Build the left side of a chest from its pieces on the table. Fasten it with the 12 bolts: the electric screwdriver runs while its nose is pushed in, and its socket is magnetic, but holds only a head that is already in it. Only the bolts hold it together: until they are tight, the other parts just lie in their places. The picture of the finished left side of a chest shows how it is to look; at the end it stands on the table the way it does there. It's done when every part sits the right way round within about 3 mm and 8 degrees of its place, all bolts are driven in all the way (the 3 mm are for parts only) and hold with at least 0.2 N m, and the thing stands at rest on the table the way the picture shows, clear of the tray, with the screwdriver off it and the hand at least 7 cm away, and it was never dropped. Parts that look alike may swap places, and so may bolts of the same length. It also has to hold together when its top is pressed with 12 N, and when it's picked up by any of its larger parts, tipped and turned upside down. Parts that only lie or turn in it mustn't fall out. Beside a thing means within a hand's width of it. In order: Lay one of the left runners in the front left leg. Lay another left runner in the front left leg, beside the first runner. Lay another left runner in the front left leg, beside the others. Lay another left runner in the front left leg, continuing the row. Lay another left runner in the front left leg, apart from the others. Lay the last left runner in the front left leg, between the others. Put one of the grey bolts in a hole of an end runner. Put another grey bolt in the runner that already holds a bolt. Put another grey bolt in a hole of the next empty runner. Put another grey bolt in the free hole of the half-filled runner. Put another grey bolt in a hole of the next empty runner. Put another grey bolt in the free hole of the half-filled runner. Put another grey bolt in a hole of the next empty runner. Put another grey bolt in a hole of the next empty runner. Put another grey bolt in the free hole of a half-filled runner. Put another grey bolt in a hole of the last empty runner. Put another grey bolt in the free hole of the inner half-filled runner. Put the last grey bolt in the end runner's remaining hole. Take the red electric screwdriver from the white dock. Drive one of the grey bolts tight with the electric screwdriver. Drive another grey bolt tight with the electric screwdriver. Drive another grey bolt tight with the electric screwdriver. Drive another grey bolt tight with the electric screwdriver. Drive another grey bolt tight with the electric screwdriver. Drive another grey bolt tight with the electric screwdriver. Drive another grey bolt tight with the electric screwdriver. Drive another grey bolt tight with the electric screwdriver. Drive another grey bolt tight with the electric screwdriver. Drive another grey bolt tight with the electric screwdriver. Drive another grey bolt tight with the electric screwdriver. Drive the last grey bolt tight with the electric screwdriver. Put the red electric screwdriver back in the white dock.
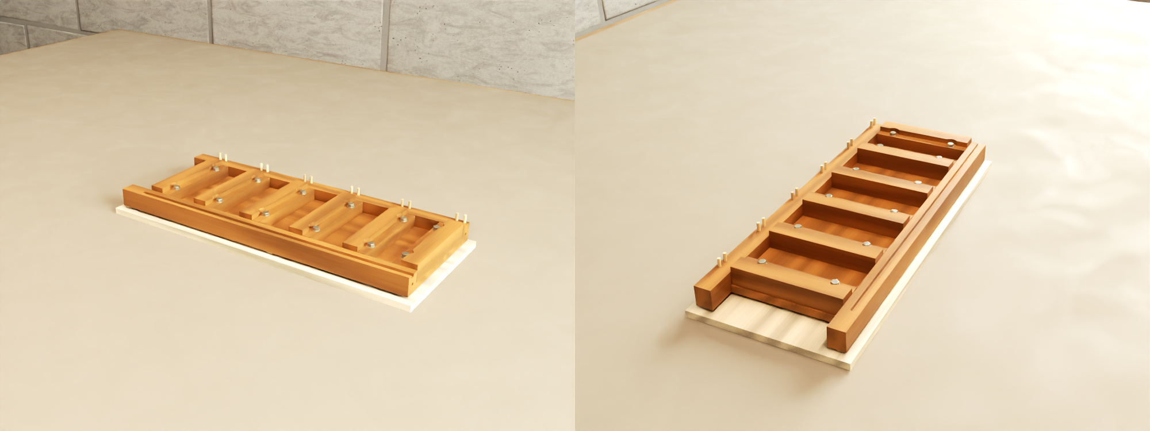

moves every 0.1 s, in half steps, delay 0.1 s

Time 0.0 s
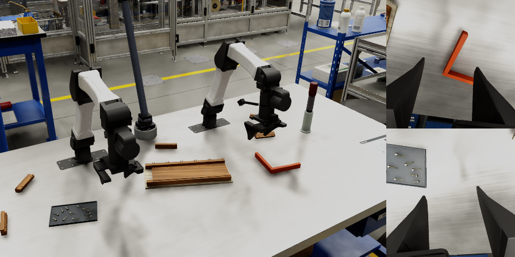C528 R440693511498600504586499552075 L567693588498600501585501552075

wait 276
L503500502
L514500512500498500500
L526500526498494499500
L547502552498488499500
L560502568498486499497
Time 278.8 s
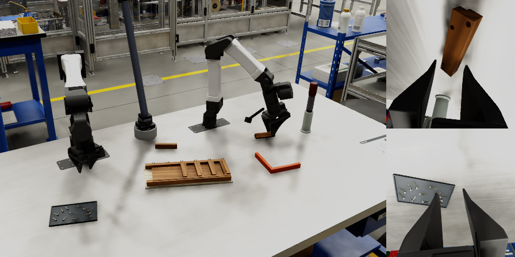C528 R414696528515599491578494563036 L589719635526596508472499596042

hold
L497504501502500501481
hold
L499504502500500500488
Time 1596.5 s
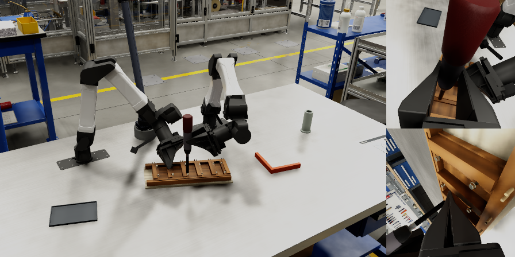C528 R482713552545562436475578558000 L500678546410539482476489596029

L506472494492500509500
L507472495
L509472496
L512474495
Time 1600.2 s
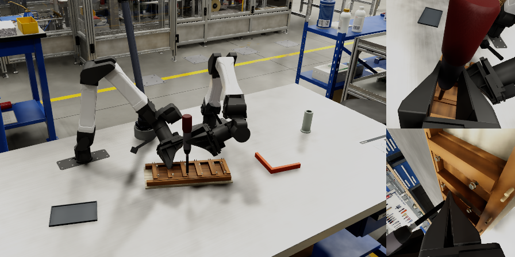C528 R482713552545562436475578558000 L498678547410540481475490596029

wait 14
L491488500
L501492498495502504500
L506500497497502501500
L506512497500502500500
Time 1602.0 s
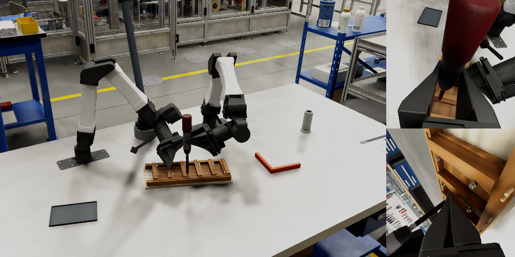C528 R482713552545562436475578558000 L499678547410540481475490596029

L508526498504502497500
L509544500507500492500
L511560501510500487500
L512578502512500484500
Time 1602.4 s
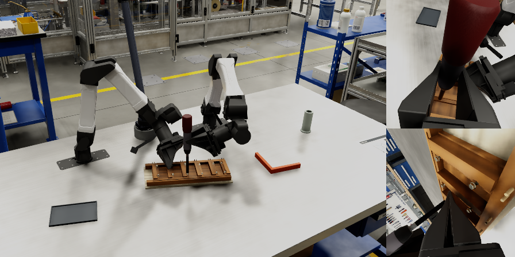C528 R482713552545562436475578558000 L499679546410540482476490597029

L513592505515500478500
L514600508516500475500
L517610510518502471500
L516618512518502469500
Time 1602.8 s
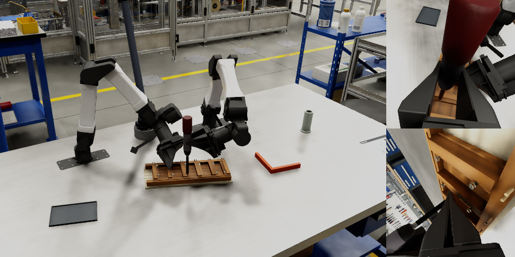C528 R482713552545562436475578558000 L500680546410540482476490596029

L515624511519502467500
hold
hold
L515624511
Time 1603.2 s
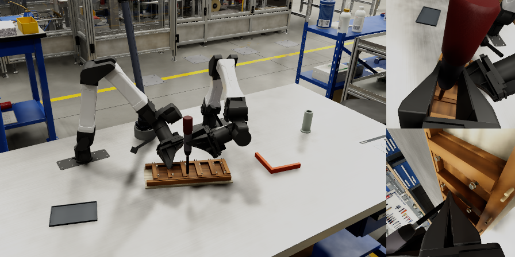C528 R482713552545562436475578558000 L500680546410540482476490596029

hold
hold
hold
hold
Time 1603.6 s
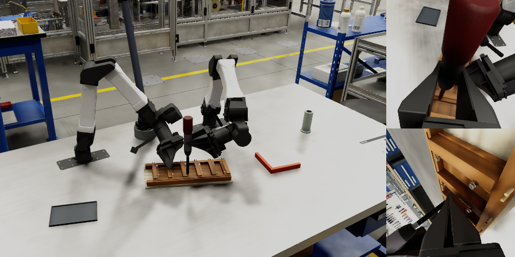C528 R482713552545562436475578558000 L500680546410540482476490596029

hold
hold
hold
hold
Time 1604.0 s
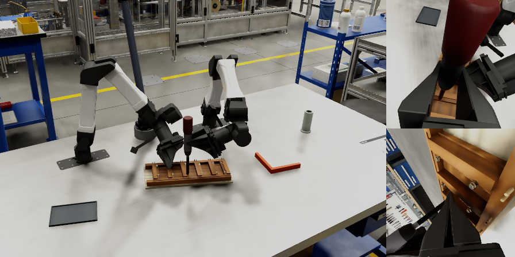C528 R482713552545562436475578558000 L500680546410540482476490596029

hold
hold
hold
hold
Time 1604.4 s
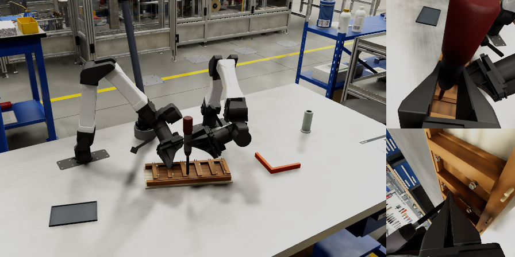C528 R482713552545562436475578558000 L500680546410540482476490596029

hold
hold
hold
hold
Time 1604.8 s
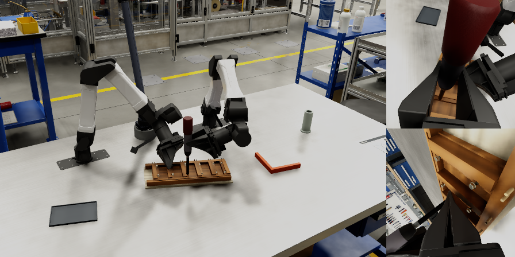C528 R482713552545562436475578558000 L500681546410540482476490596029

hold
hold
hold
hold
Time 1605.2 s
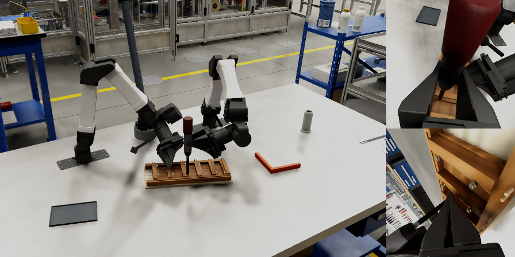C528 R482713552545562436475578558000 L500681546410540482476490596029

hold
hold
hold
hold
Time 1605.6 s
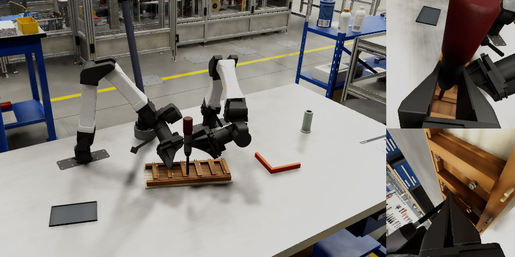C528 R482713552545562436475578558000 L500681546410540482476490596029

hold
hold
hold
hold
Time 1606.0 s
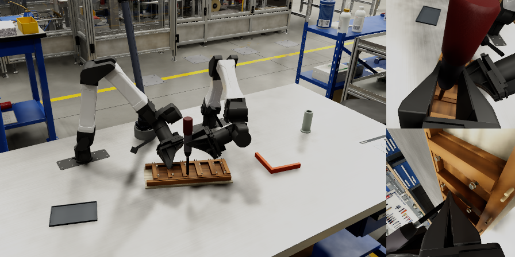C528 R482713552545562436475578558000 L500681546410540482476490596029

hold
hold
hold
hold
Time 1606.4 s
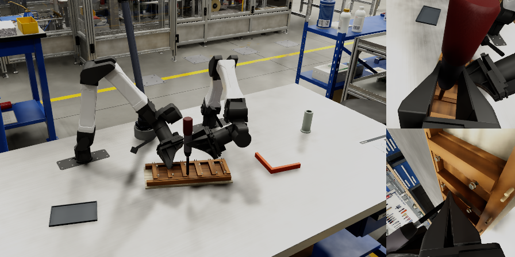C528 R482713552545562436475578558000 L500681546410540482476490596029

L515616511
hold
hold
hold
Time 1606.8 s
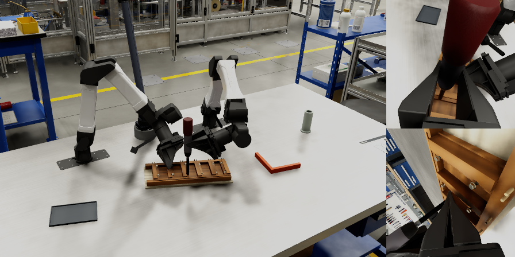C528 R482713552545562436475578558000 L500681546410540482476490596029

hold
hold
hold
hold
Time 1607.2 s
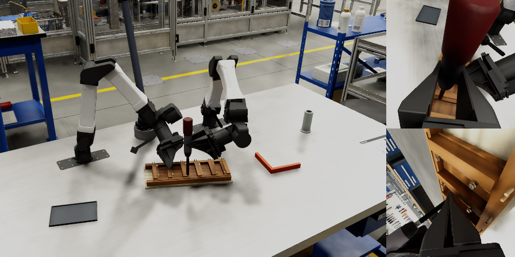C528 R482713552545562436475578558000 L500681546410540482476490596029

hold
hold
hold
hold
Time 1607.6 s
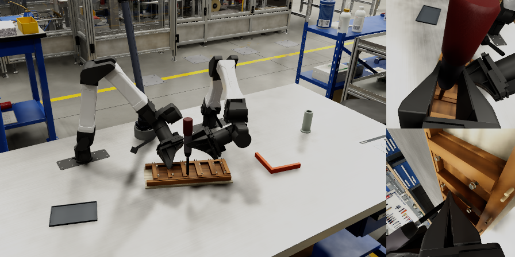C528 R482713552545562436475578558000 L500681546410540482476490596029

hold
hold
hold
hold
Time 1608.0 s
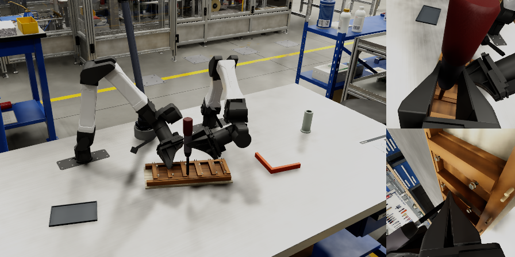C528 R482713552545562436475578558000 L500681546410540482476490596029

hold
hold
hold
hold
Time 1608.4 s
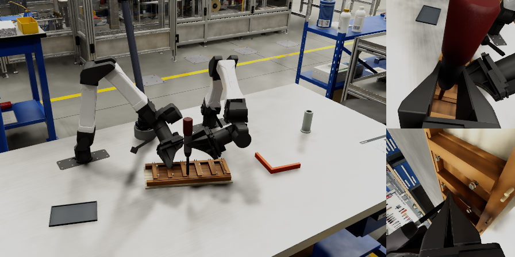C528 R482713552545562436475578558000 L500681546410540482476490596029

hold
hold
hold
hold
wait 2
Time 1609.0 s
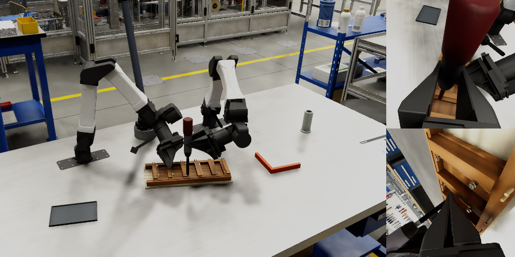C528 R482713552545562436475578558000 L500681546410540482476490596029

hold
hold
hold
hold
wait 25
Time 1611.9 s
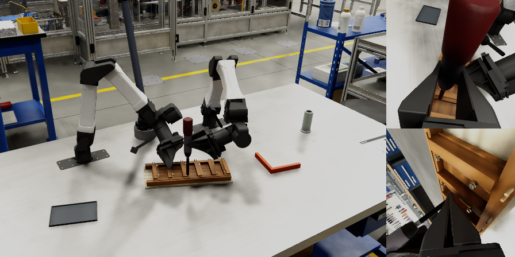C528 R482713552545562436475578558000 L500681546410540482476490596029

hold
hold
hold
hold
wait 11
